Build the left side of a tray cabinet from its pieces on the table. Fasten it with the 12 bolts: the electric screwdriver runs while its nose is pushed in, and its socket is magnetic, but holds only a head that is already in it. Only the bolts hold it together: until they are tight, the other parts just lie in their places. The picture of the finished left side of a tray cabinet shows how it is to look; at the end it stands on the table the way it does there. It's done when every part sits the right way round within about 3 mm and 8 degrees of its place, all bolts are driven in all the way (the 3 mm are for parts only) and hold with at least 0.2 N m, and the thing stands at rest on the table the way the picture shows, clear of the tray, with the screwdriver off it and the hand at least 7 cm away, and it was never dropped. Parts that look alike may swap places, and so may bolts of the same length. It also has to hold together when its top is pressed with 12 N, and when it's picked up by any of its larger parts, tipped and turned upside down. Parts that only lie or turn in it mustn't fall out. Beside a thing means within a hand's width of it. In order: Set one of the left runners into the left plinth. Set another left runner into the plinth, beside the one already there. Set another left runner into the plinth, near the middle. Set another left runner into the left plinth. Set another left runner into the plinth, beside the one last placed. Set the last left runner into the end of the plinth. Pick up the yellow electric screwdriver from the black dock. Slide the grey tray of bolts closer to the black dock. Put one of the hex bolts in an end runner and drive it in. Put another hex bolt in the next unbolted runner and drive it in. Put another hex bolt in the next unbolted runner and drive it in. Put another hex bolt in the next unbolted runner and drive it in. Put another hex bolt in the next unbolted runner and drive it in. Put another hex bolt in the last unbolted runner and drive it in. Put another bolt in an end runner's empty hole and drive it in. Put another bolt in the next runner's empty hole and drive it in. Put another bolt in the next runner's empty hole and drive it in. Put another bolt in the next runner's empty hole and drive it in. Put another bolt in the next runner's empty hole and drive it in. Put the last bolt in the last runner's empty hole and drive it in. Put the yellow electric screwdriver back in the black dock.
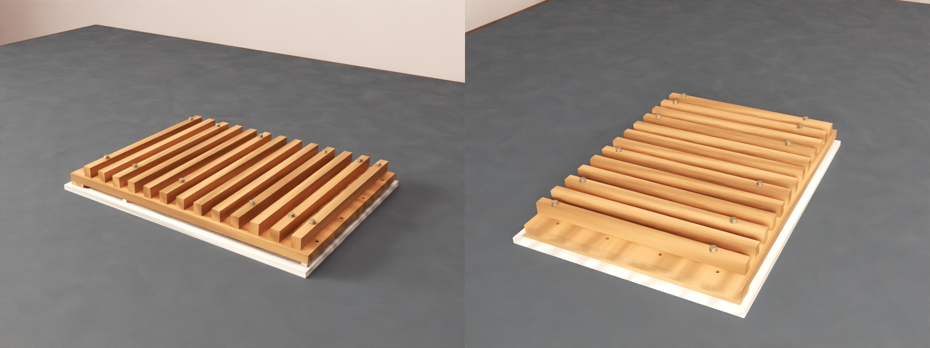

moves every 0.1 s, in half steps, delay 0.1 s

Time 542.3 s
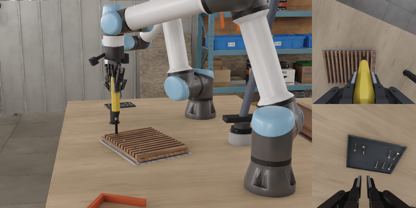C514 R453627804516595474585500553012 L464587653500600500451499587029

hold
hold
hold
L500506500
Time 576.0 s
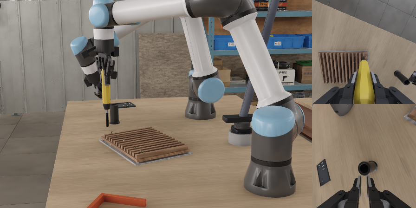C514 R448614732533588533484540410012 L455582662500600500450500587028

R485504603509526525500
R484512605507526525500
R484518607507526525500
R487518602507526525500
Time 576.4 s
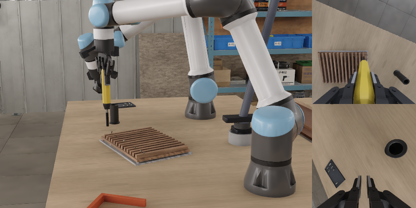C514 R445614755524592532460539417012 L455582662500600501450499587028

R487518602505526526500
R485516601503526526500
R485516603503526526500
R486518605503528526500
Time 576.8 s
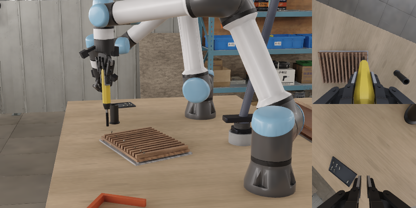C514 R442618777513594531437532429012 L455582662500600501450499587028

R487518600503526524500
R487520600503526524500
R487520602501526524500
R484520605499528525500
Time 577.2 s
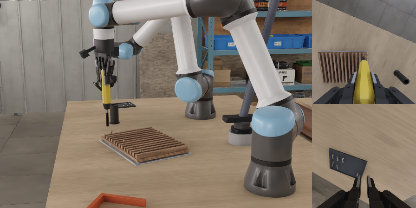C514 R439622800503595530419520445012 L455582662500600501450499587028

R482516597498526523500
R486514584498522521500
R490510565499516516500
R492506544500510510500
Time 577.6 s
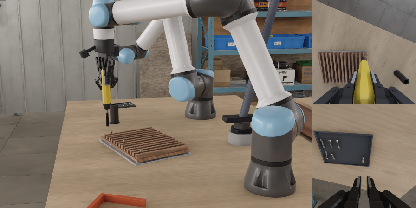C514 R437626820493595529408505461012 L455582662500600501450500587028

R495504525499506506500
hold
hold
R500500500
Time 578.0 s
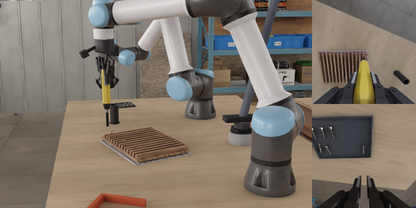C514 R436627827489595529406500466012 L455582662500600500450500587028

hold
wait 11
L504502501
L508506500
L509506502
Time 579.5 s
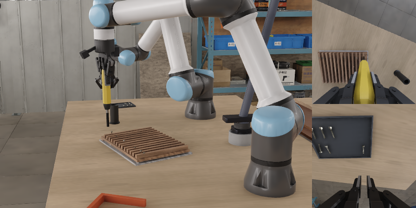C514 R436627827489595529406500466012 L455582662500600501450500587028

L509506502
L509506502
L509504502
L509504502
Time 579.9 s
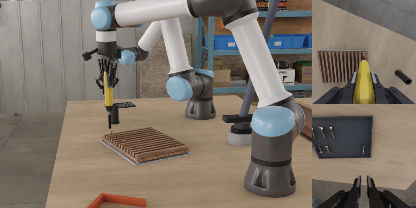C514 R436627827489595529406500466012 L457584662500600500450500587028

L508506500
L506506499
L502504500
L500502500
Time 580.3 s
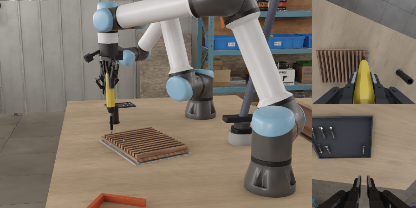C514 R436627827489595529406500466012 L459586662500600500450500587028

hold
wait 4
L498498502
L499498504
hold
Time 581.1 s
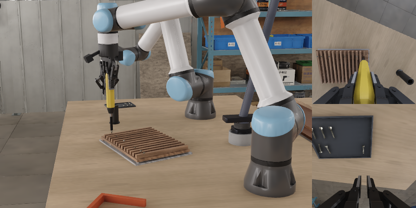C514 R436627827489595529406500466012 L458586663500600500450500587028

hold
L500498500
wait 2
L500500500
L500502500
L500504500
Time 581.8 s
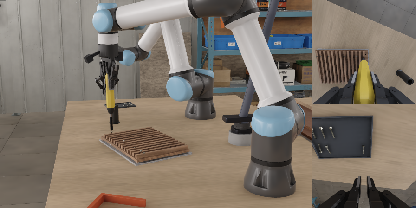C514 R436627827489595529406500466012 L458586663500600500450500587028

L500504500
L500504500
hold
L500502500
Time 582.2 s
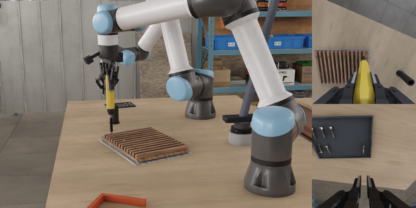C514 R436627827489595529406500466012 L458588663500600500450500587028

L500502500
L500502500
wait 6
L500504500
hold
L500506500
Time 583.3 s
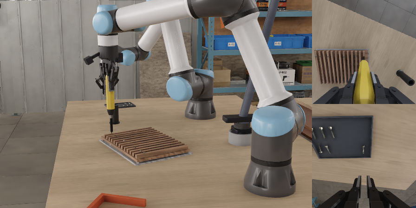C514 R436627827489595529406500466012 L458588663500600501450500587028

hold
L500506500
hold
L500506500
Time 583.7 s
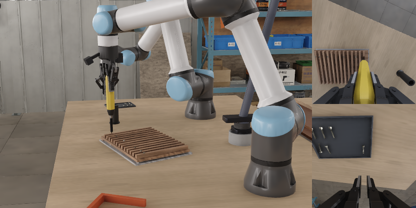C514 R436627827489595529406500466012 L458588663500600501450500587028

L500506500
hold
L500508500
hold
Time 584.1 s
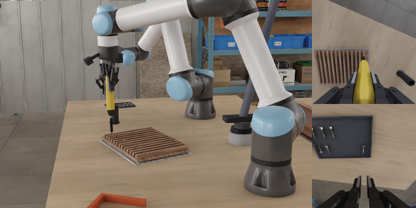C514 R436627827489595529406500466012 L458588663500600501450500587028

hold
hold
hold
hold
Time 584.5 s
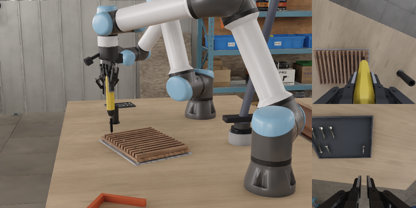C514 R436627827489595529406500466012 L458589663500600500450500587028

hold
hold
hold
hold
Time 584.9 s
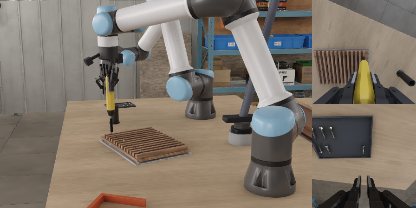C514 R436627827489595529406500466012 L458589663500600500450500587028

hold
hold
hold
hold
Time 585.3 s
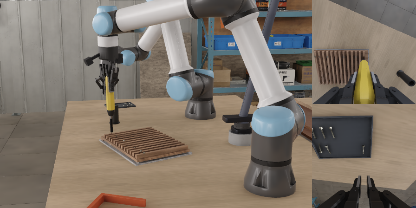C514 R436627827489595529406500466012 L458589663500600500450500587028

hold
L500506500
hold
hold
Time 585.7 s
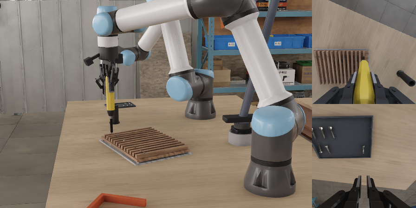C514 R436627827489595529406500466012 L458589663500600500450500587028

L500506500
hold
hold
hold
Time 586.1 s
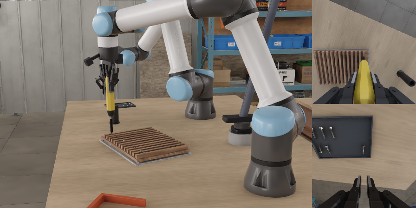C514 R436627827489595529406500466012 L458589663500600500450500587028

L502506500
hold
L500506500
hold
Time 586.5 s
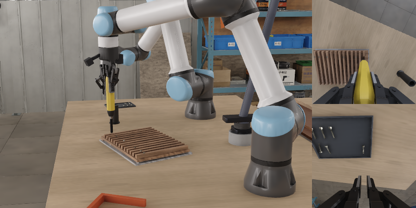C514 R436627827489595529406500466012 L458589663500600501450499587028

hold
hold
hold
hold
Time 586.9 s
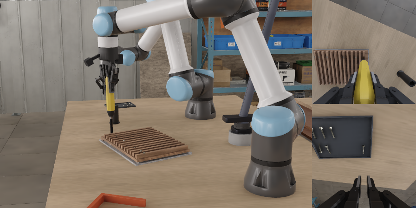C514 R436627827489595529406500466012 L458589663500600501450500587028

L500506500
hold
hold
L500506500
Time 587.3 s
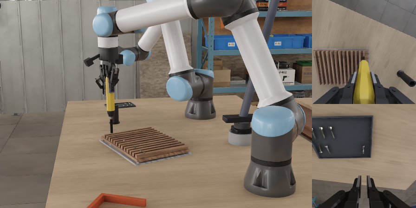C514 R436627827489595529406500466012 L458589663500600501450500587028

hold
hold
hold
L500506500
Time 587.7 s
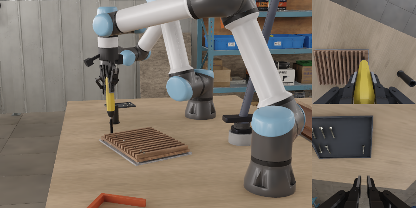C514 R436627827489595529406500466012 L458590663500600501450500587028

hold
hold
hold
L500506500
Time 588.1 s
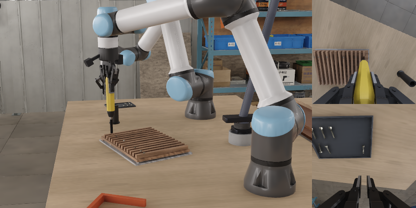C514 R436627827489595529406500466012 L458590663500600501450500587028

hold
hold
L500506500
hold
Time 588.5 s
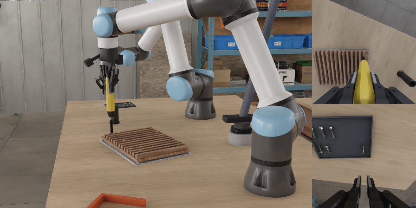C514 R436627827489595529406500466012 L458590663500600501450500587028

hold
hold
L500506500
hold
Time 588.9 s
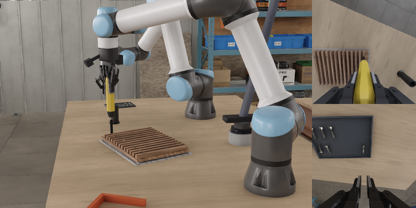C514 R436627827489595529406500466012 L458590663500600501450500587028

hold
hold
L500506500
hold
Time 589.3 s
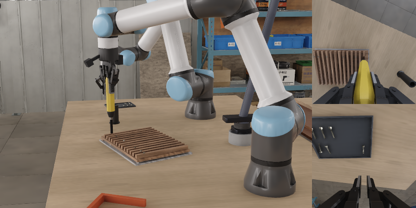C514 R436627827489595529406500466012 L458590663500600501450500586028

hold
hold
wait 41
R500502498502500500500 L500500498
R503504493505500503500 L500480498
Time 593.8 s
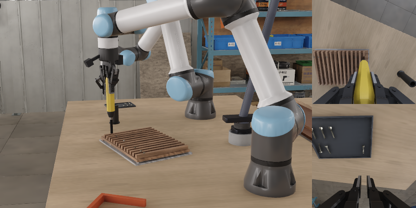C514 R436627827489595529406500466012 L458590663500600501450500587028

R507506484510500508503 L498462498
R513510473517500515503 L498456500
R519516462525502522497 L500468500500502500500
R521522453529502525500 L506484501500508500500
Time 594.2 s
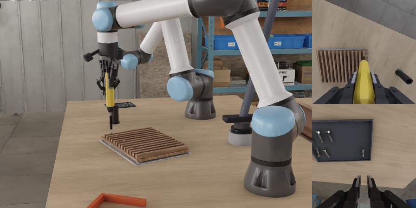C514 R437628824484592536406497466015 L458584663500600500450500587028

R519522453527502523500 L512492500500518500500
R515522464520502517500 L522494498500530500500
R508520478514500511500 L532492498500544500500
R504516491 L542490498500556500500
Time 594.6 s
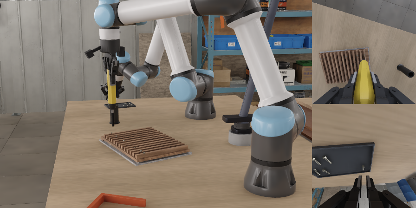C514 R441632814470580552407488466010 L461582663500600501462500593028

R502510498 L547490499500564500500
L551488498500568500500
L551490498500568500500
L548490497500568500500
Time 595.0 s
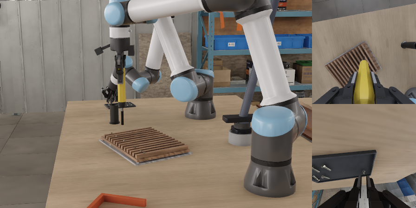C514 R442634813468578554407486465010 L471580662500600501509499600028

L548490497500568498500
L550490496500570498500
L550488496500568500500
L548488497500568500500
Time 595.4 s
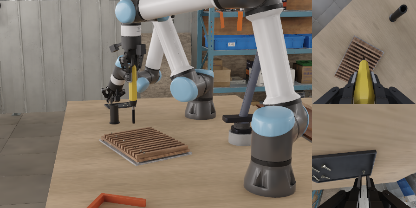C514 R442634813468578554407486465010 L482579661500600501558499582028

L548490497500570500500
L546490497500568500500
L549488499500568500500
L548488497498568498500
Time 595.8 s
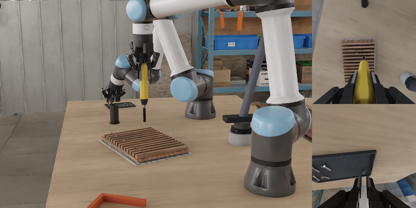C514 R442634813468578554407486465010 L492577661500600502591499541028

L548488497500568498500
L548490497500568500500
L548490497500568500500
L548488497500568500500
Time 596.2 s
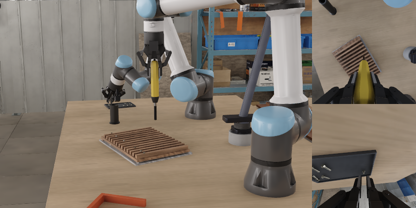C514 R442634813468578554407486465010 L503575660501600501600499490028

L549488499500568500500
L549488499500568500500
L549490499500568498500
L542490498502560498500
